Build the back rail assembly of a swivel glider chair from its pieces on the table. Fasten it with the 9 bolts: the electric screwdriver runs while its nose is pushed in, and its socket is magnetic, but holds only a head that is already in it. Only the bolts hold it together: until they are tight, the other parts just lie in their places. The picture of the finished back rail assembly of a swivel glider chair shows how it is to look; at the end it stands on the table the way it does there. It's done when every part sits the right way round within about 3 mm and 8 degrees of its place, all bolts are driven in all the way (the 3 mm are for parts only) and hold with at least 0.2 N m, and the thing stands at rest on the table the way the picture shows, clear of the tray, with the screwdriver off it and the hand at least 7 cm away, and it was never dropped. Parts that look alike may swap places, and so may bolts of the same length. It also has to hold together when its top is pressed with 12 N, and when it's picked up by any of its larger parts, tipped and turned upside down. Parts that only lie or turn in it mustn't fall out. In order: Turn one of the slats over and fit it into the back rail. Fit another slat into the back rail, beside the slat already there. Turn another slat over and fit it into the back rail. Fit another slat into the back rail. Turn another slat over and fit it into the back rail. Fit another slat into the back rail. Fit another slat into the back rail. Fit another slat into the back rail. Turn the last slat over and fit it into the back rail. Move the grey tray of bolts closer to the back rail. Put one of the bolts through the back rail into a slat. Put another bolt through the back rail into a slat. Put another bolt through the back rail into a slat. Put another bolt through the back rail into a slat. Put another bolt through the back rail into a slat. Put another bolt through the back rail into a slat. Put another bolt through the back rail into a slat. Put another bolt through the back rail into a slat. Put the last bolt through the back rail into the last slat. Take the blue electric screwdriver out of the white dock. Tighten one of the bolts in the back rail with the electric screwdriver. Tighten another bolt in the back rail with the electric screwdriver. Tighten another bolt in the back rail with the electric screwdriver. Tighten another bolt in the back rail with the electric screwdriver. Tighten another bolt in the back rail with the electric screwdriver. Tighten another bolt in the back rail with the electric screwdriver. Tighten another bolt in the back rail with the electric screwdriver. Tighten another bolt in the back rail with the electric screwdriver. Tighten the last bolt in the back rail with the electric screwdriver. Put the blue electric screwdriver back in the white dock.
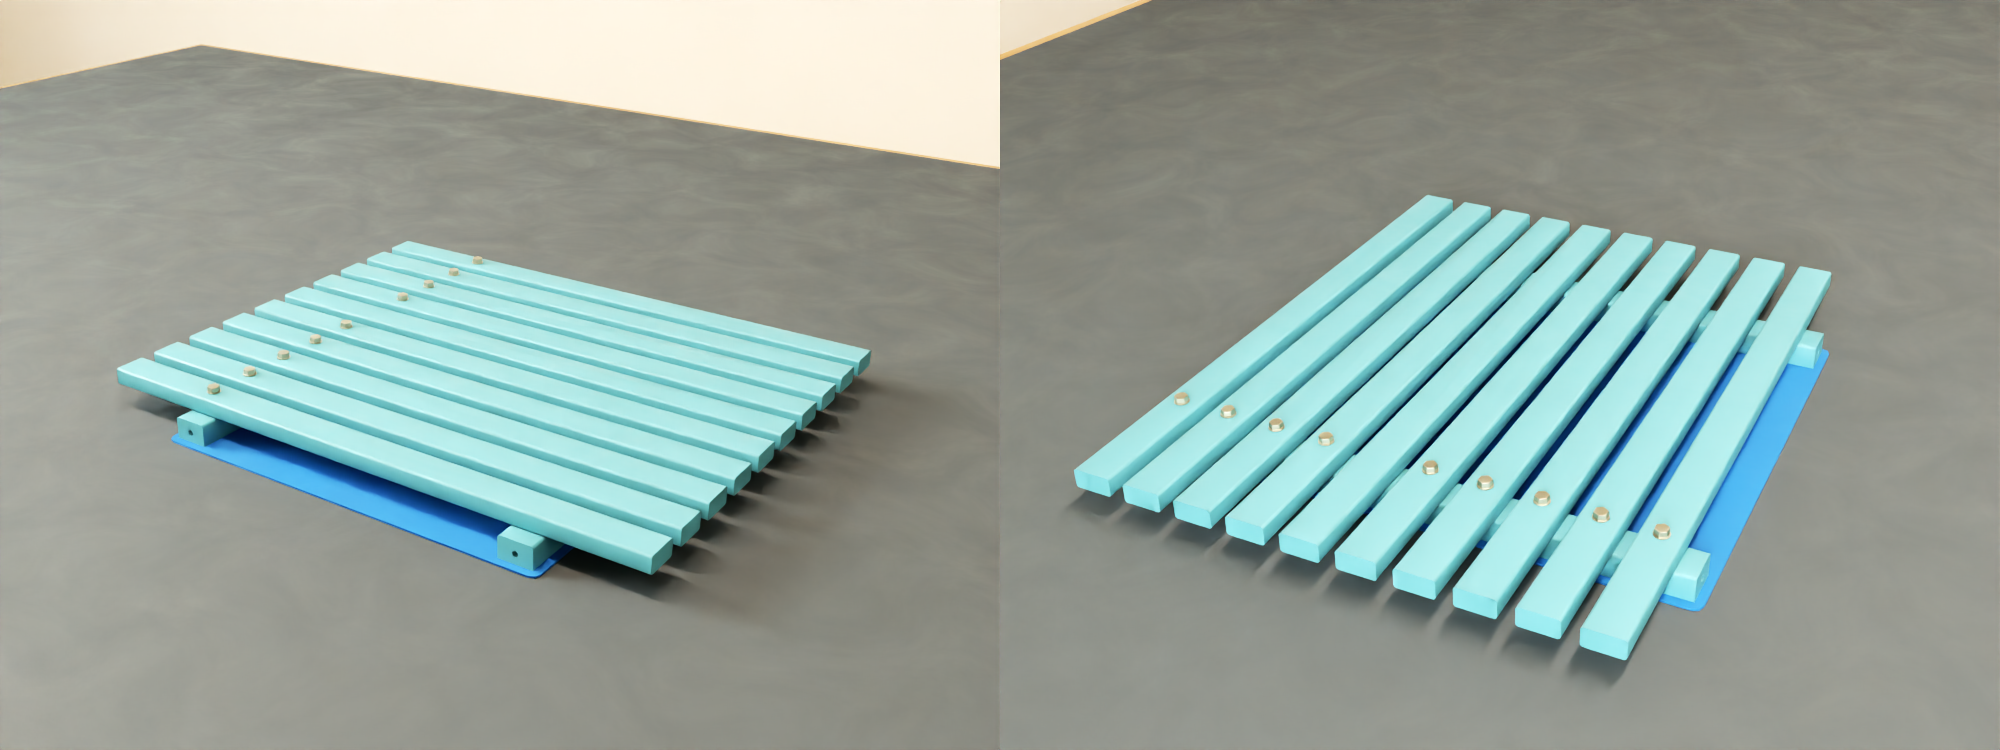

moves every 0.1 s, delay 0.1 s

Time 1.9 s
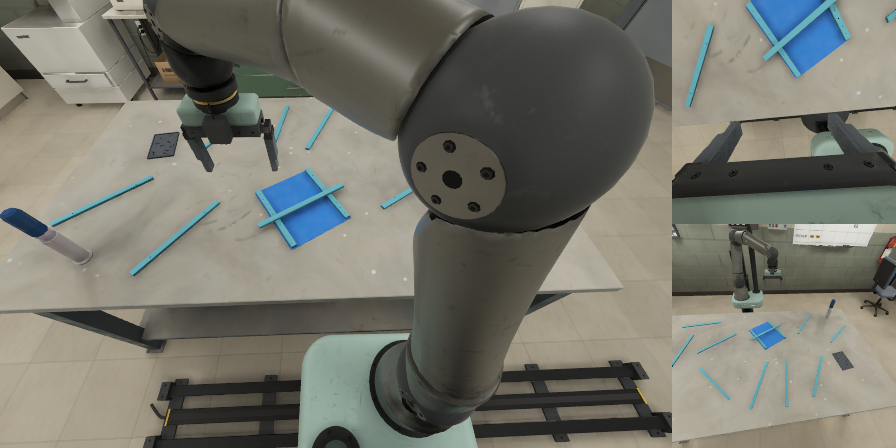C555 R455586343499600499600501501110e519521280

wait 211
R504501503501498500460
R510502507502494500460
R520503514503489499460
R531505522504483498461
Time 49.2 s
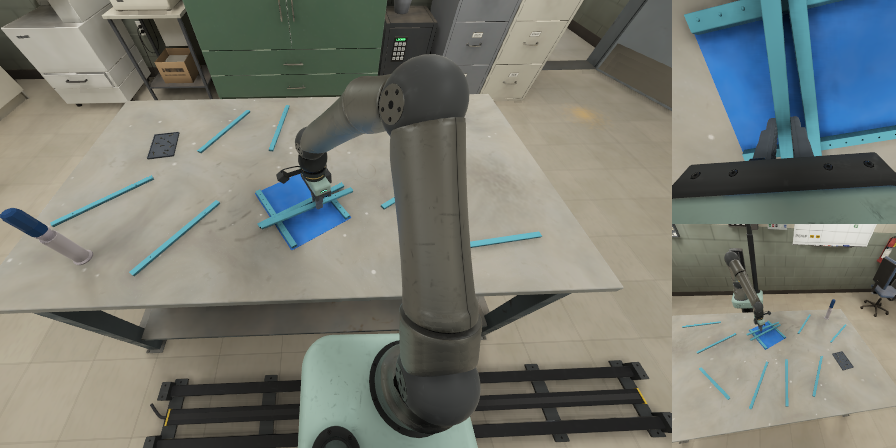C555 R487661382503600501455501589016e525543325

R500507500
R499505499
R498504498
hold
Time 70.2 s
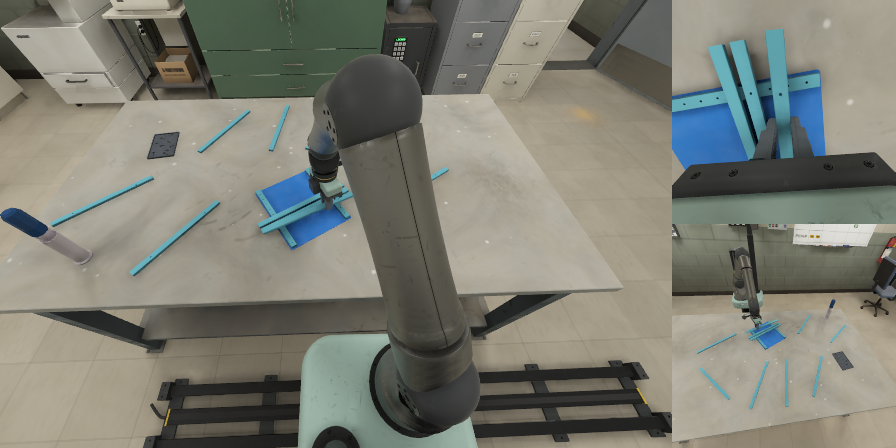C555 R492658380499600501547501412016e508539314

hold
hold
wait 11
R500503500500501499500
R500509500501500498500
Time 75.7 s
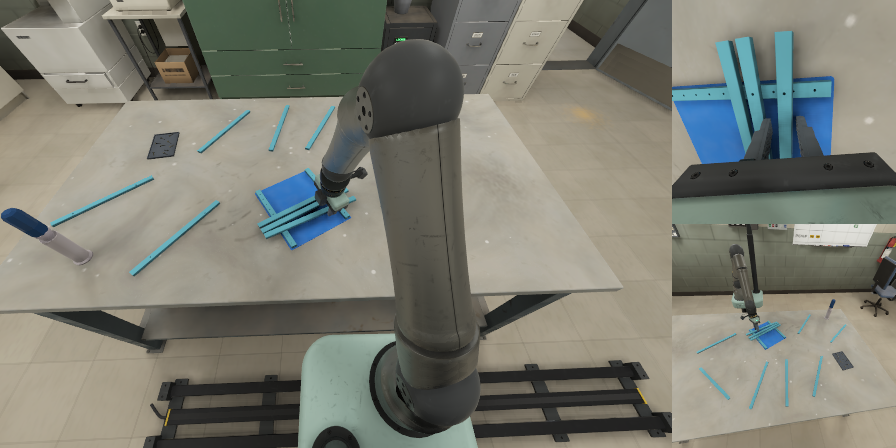C555 R492663381484596523552528419030e517535313

R496501505
R496501505
R497501505
R498500504
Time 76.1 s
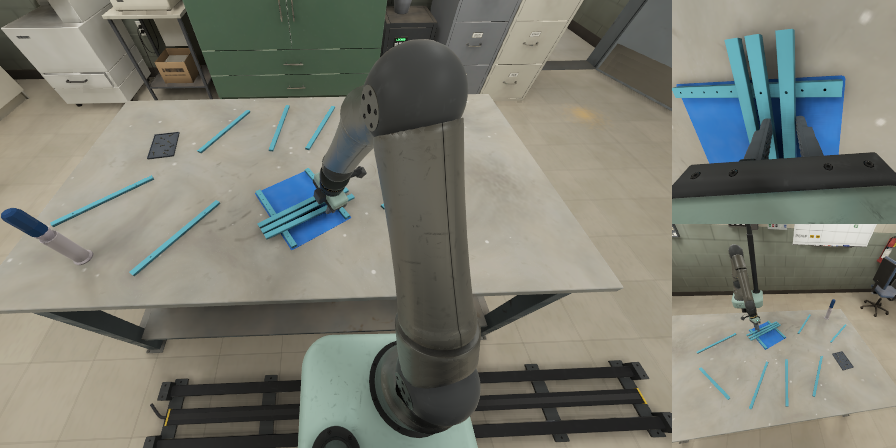C555 R490663383482596524551530419030e518536314

R498499502
hold
R500500500
R501501499
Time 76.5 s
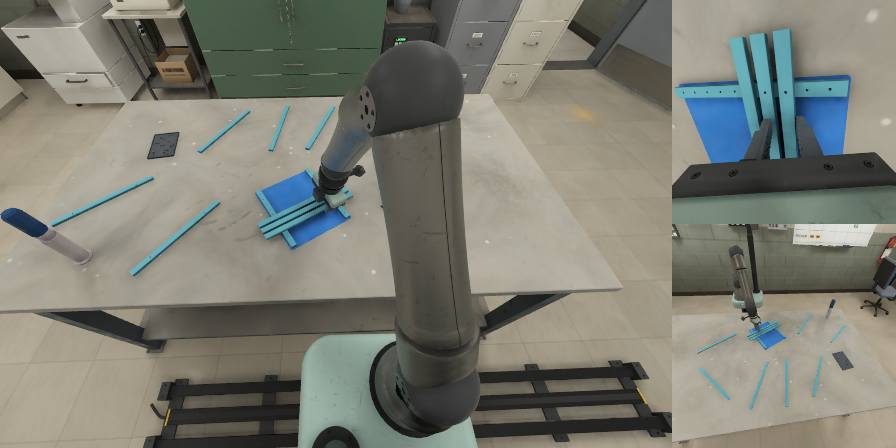C555 R490662384482596524551530419030e518536315

hold
R501500499
hold
R500500500
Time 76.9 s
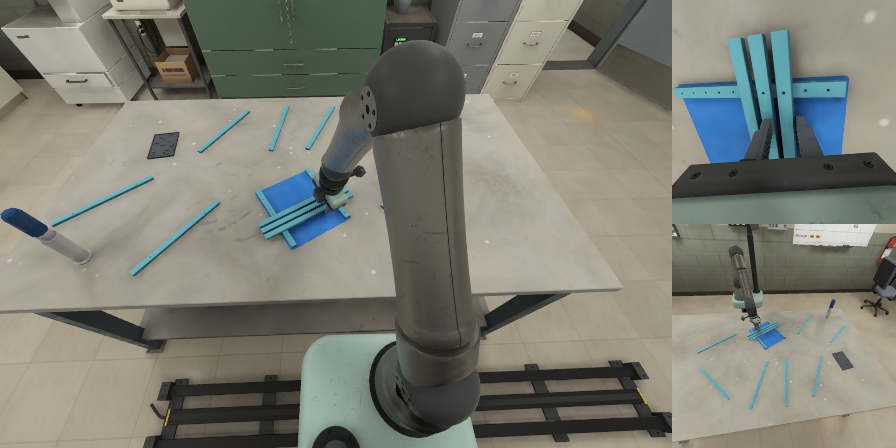C555 R490662384482596524551530419030e518536315

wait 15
R499500501
R499500502
R499500502
hold
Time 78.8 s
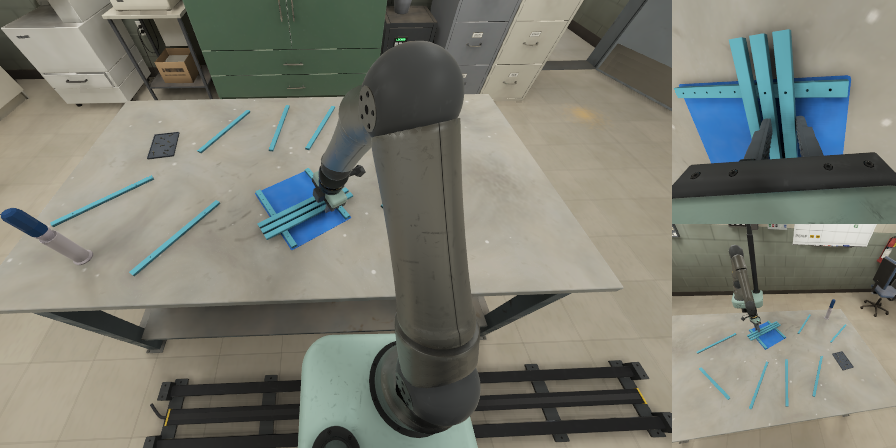C555 R490662384482596524551530419030e518536315

R500500500
R501500499
R501500498
hold
hold
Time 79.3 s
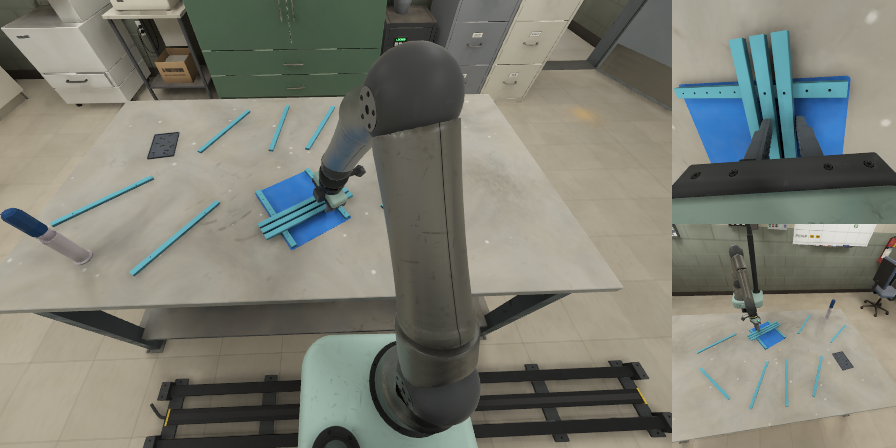C555 R490662384482596524551530419030e518536315

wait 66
R500497500
R500492500
R504486502501501501477
R512480506501504503500
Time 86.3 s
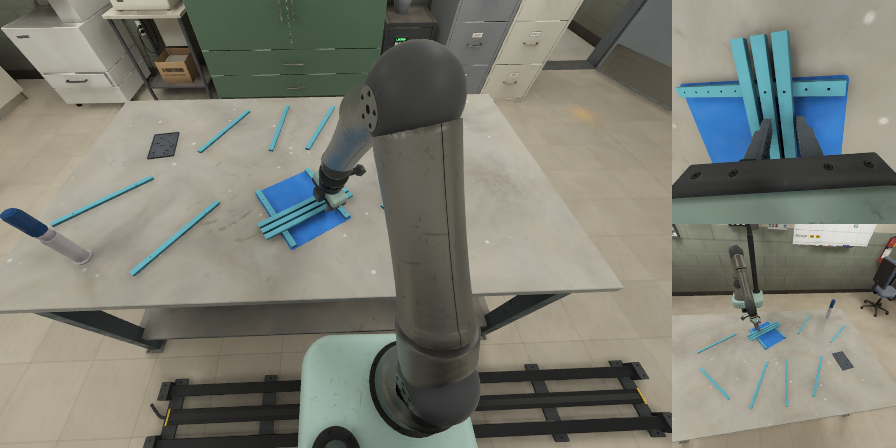C555 R490661384482596524551530419030e518535314

R523478511501509506500
R534479517501513509500
R542483521501515512500
R545486523502516513500
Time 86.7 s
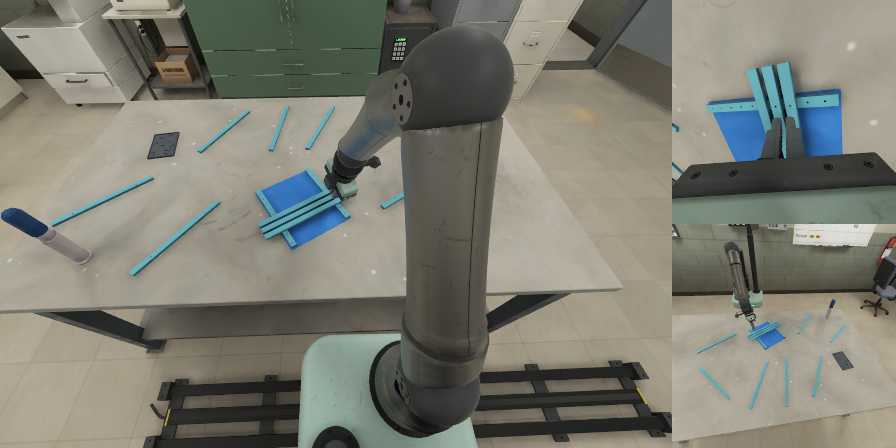C555 R500652389478593528538535414005e527532310

R546488523501516513500
R545489523501515513500
R545491524500515514500
R546493524500515514500
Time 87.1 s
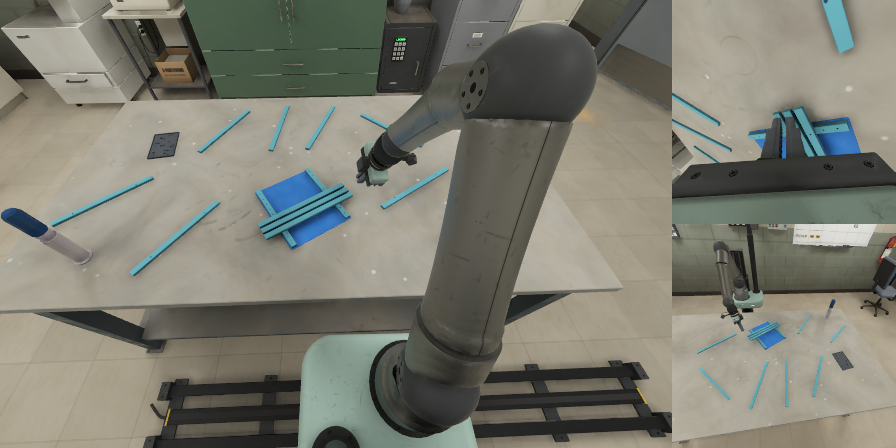C555 R520646399468587537509541409005e544532311

R547494525500515514500
R547495524499514515500
R547497523498514515500
R546499523498514515500
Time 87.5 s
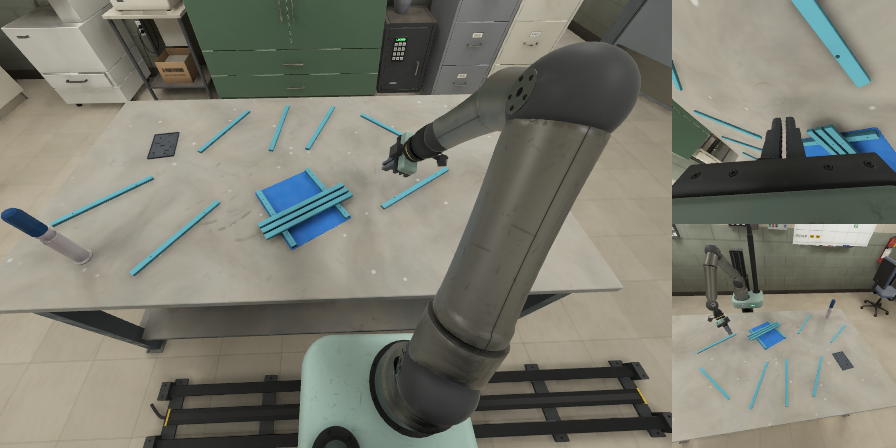C555 R541643409458579544480539410005e558537314

R546501523498513516500
R549504524498513516500
R550506525498513516500
R547507524497512516500
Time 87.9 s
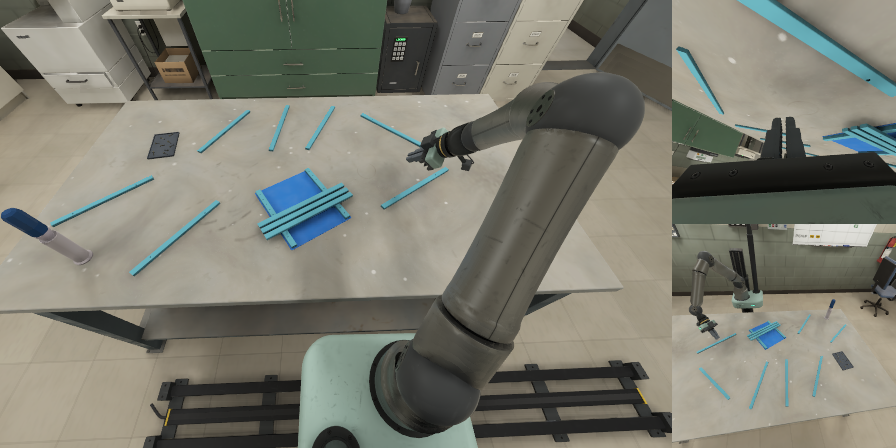C555 R562643419450570551454528416005e572547320

R546508522496511517500
R544509521496511516500
R538509519497510514500
R526507514498507510500
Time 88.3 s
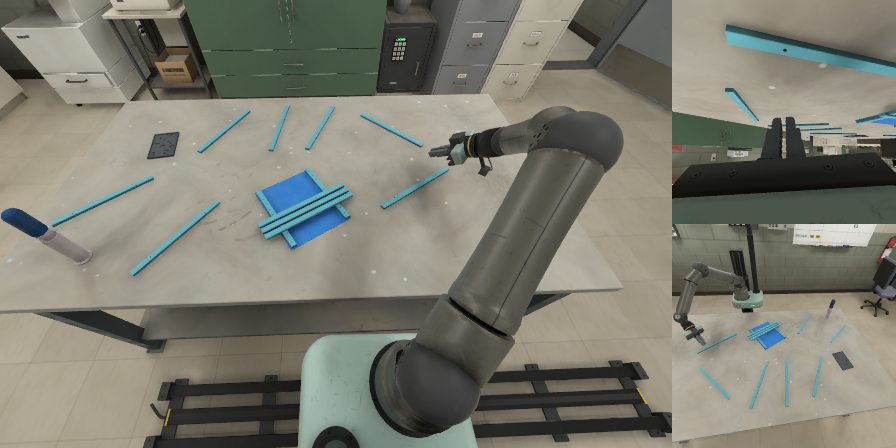C555 R583647429443560556435509425005e584563326

R516504509499504506500
R507502504
hold
hold
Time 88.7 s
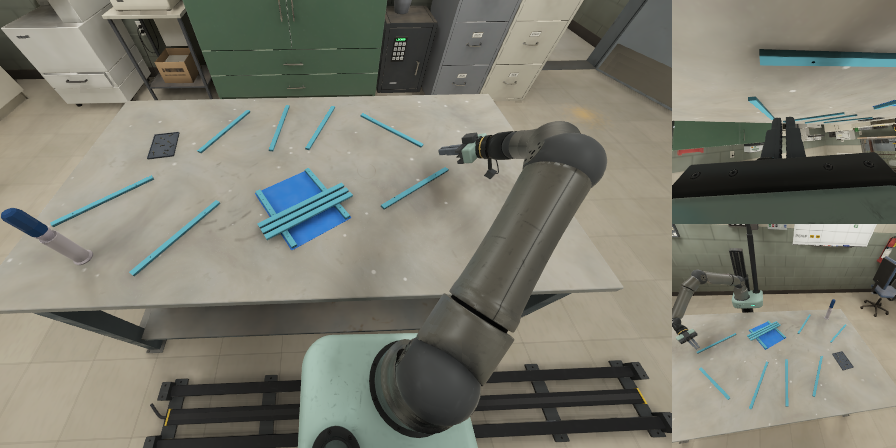C555 R591649433441555559430500429005e588572329

hold
hold
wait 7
R500505499
R499513498
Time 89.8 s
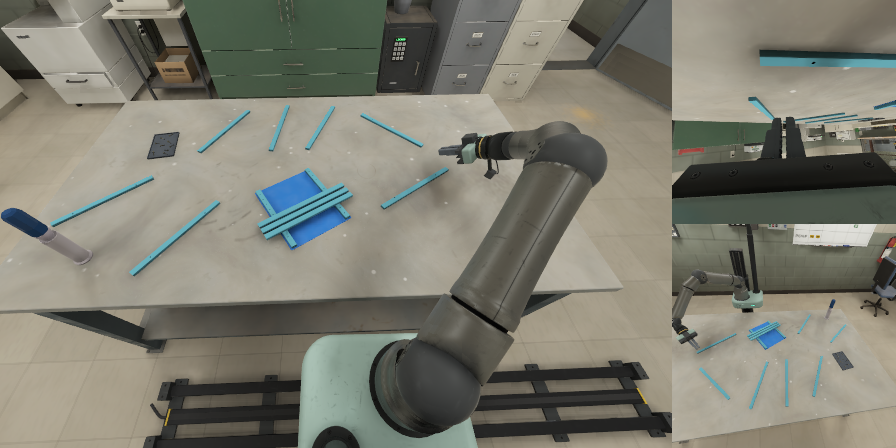C555 R591649433441555559429501429005e589571329

R498522497
R497527496
R497527497
R498522498
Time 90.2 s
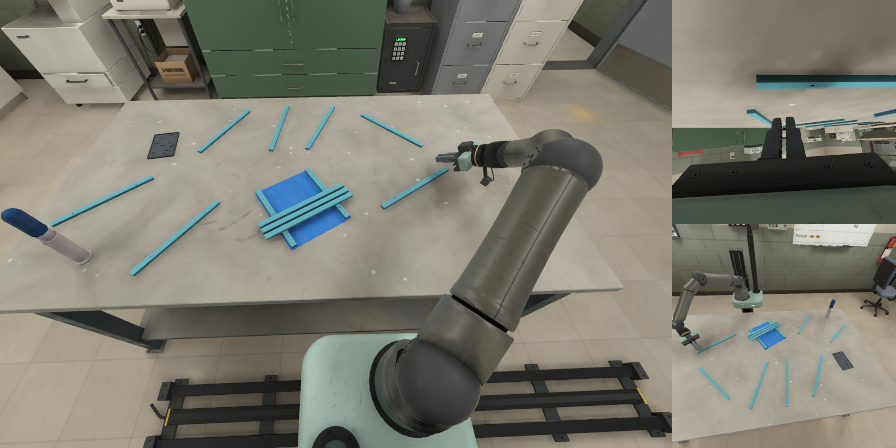C555 R591658432441555559429501429005e590575330

R500515497
R503509495
R506504491
R508501487
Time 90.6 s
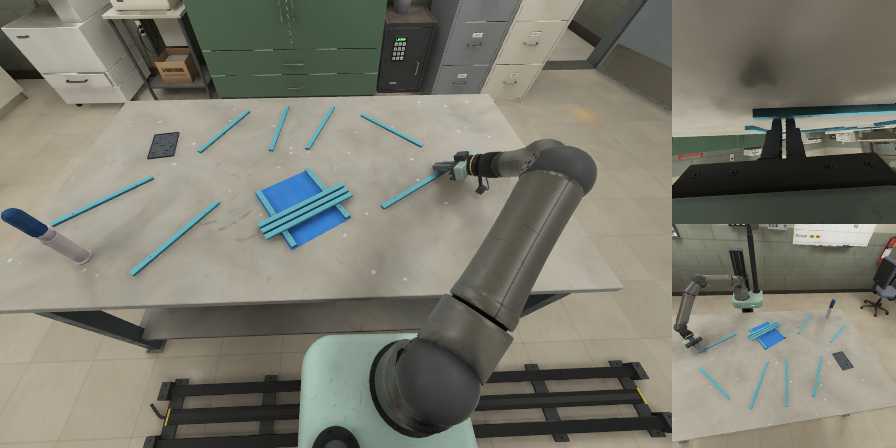C555 R591665431441555559429501429005e592579330

R510500484
R511500484
R511500483
R510500483
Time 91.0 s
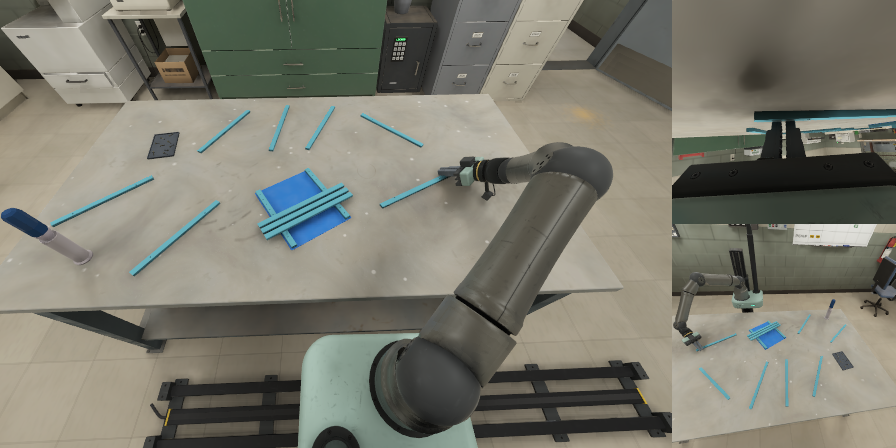C555 R595665424441555559429501429005e594576327

R508500482
R508500482
R508501482
R508502481
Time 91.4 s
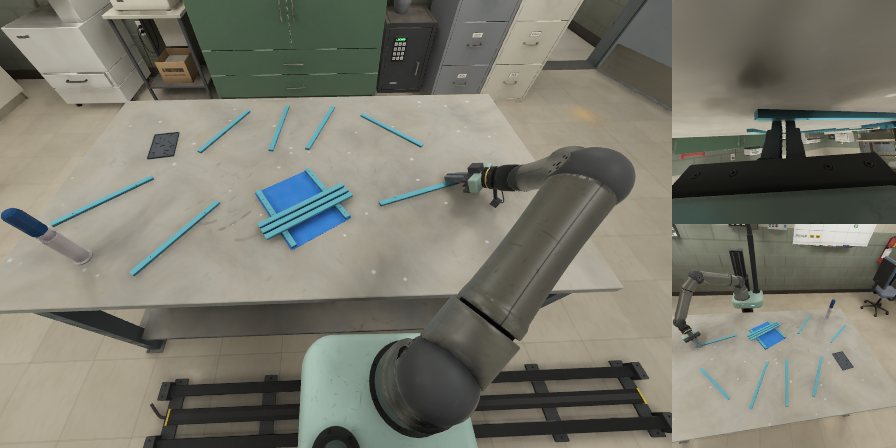C555 R598665417441555559429501429005e597573322

R506502480
R505502479
R504502479
R504501480
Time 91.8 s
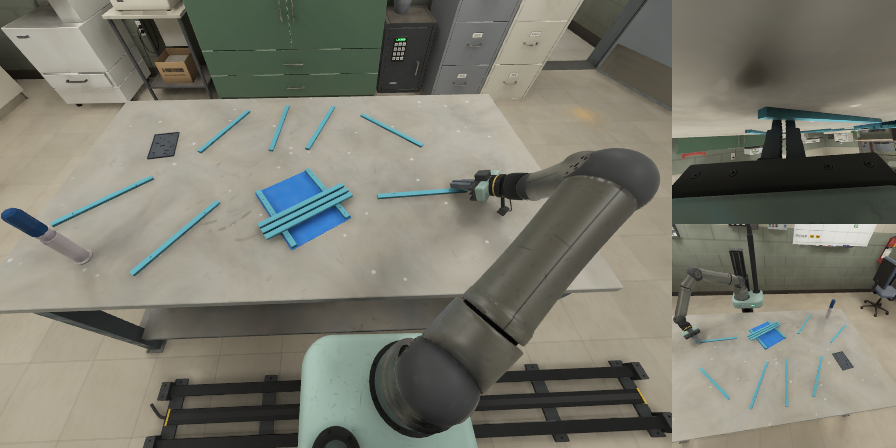C555 R601665408441555560429501429004e599570318

R503501482
R501501483e506495489
R500501484
R501500484
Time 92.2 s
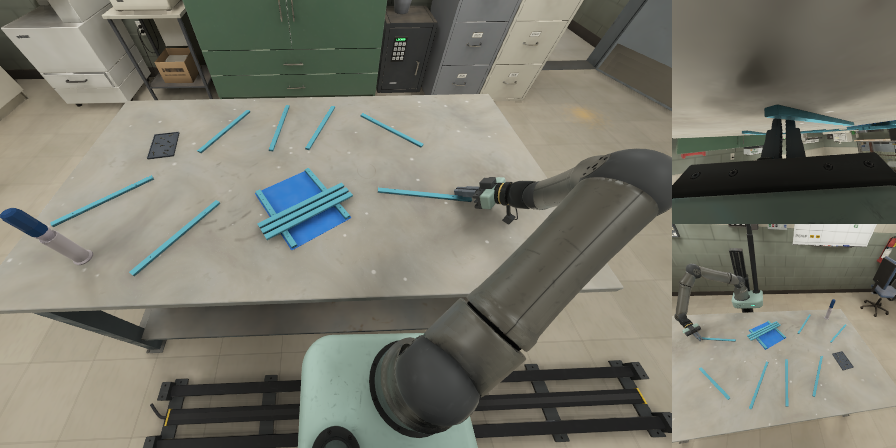C555 R602665400441555560429501429004e601567313

R500496489
R500490494
R500487499
R501489500
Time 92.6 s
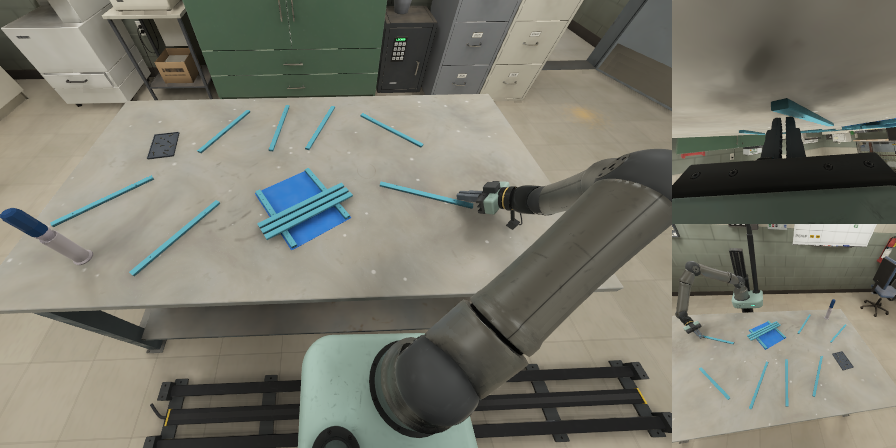C555 R602663396441555559429501429005e601563310

R500494501
R500497501
hold
hold
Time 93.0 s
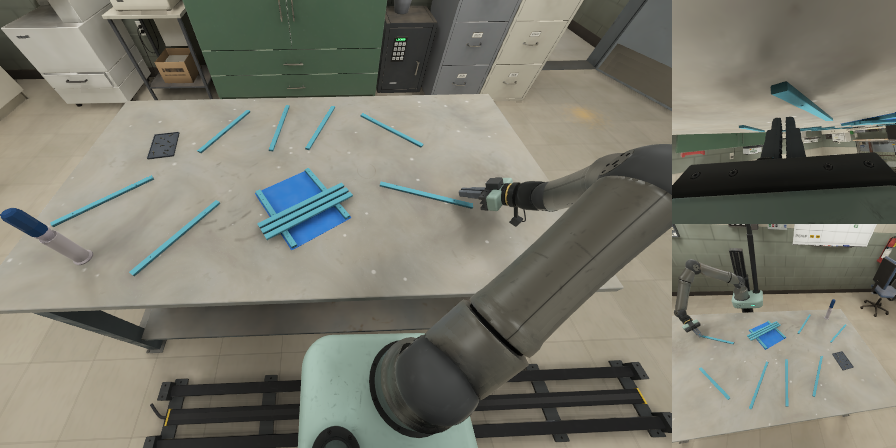C555 R602660396441555559429501429005e600561309

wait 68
R500497500
R500491500
R502485497499497499529
R506479492498491497500
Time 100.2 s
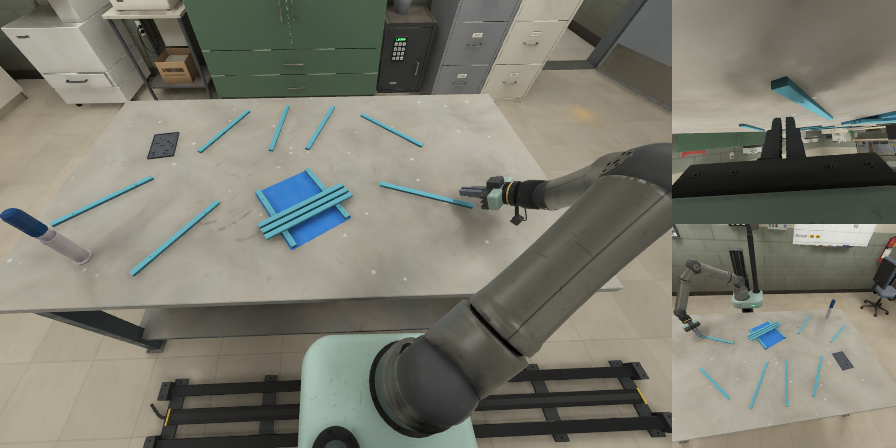C555 R602658396441555559429501429005e600560309

R513479487497484495500
R520485482496476493500
R522493481495475494500
R517497484496481496500
